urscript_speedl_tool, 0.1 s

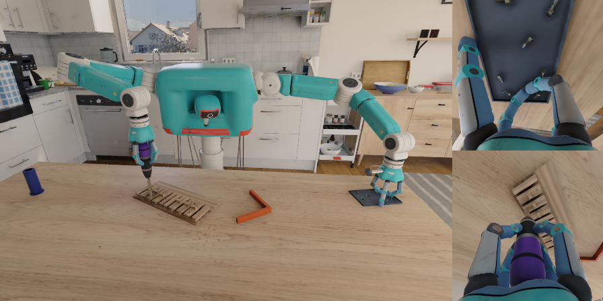R -287 362 765, -1 100 -1, 95 0 -30, 29, tips 0 -21 123, 21 0 122, 0 21 122, -21 0 122. L 588 533 780, 0 100 0, -79 0 61, 0, tips 0 6 110, 90 0 113, 0 -6 110, -91 0 113. Base. Camera 535, -1 40 92, 100 2 0

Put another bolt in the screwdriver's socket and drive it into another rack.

speedl(in_tool([0.000, 0.000, 0.000, 0.00, 0.00, 0.00]), a=5) # right
rq_move(227) # right
set_thumb([0.000, 0.000, 0.000]) # right
set_index([0.000, 0.000, 0.000]) # right
set_middle([0.000, 0.000, 0.000]) # right
set_ring([0.000, 0.000, 0.000]) # right
speedl(in_tool([0.000, 0.000, 0.000, 0.00, 0.00, 0.00]), a=5) # left
rq_move(255) # left
set_thumb([0.000, -0.019, -0.012]) # left
set_index([-0.017, 0.000, 0.004]) # left
set_middle([0.000, 0.010, -0.010]) # left
set_ring([0.025, 0.000, 0.017]) # left
set_base([0.000, 0.000, 0.00])
